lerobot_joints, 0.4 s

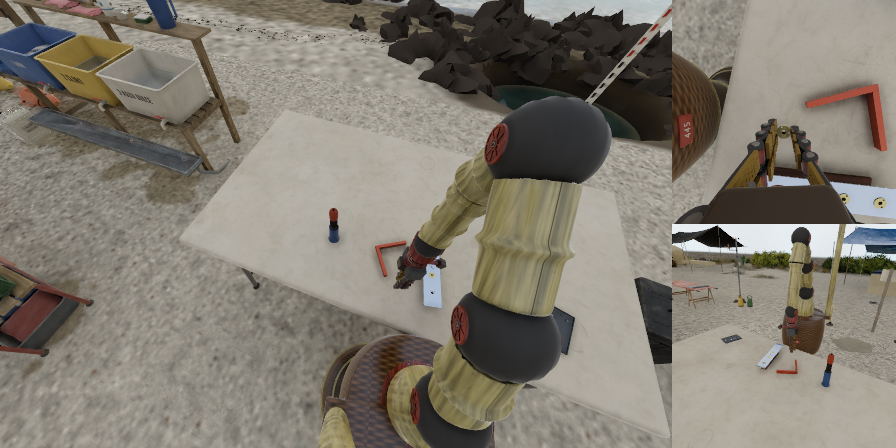R joints -1 27 13 133 21 10 -118, 387 22 76, -5 7 -100, 99 13 -4, 21. Torso joints 244. Base. Camera 45 203 961, 52 8 -85, 16 -99 0
{"j1.pos": -0.6, "j2.pos": 26.6, "j3.pos": 13.3, "j4.pos": 133.1, "j5.pos": 21.3, "j6.pos": 10.4, "j7.pos": -118.1, "grip.pos": 16, "t1.pos": 243.6, "forward.pos": 0.0, "left.pos": 0.0, "turn_left.pos": 0.0}

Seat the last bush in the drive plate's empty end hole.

{"j1.pos": 5.5, "j2.pos": 26.8, "j3.pos": 11.1, "j4.pos": 134.1, "j5.pos": 19.5, "j6.pos": 12.6, "j7.pos": -105.6, "grip.pos": 13, "t1.pos": 243.6, "forward.pos": 0.0, "left.pos": 0.0, "turn_left.pos": 0.0}
